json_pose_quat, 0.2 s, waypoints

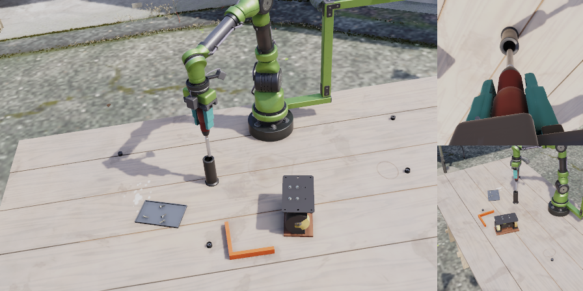R 237 -247 252, 1 0 -100, -72 -69 -1, 35. Camera 1516 -245 1210, -77 2 -64, 11 99 -11
{"arm": {"position": [0.237, -0.247, 0.252], "rotation": [0.004, -0.920, 0.392, -0.006], "gripper": 0.035}}

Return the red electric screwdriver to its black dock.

{"arm": {"position": [0.242, -0.252, 0.231], "rotation": [0.003, -0.920, 0.392, -0.005], "gripper": 0.025}}
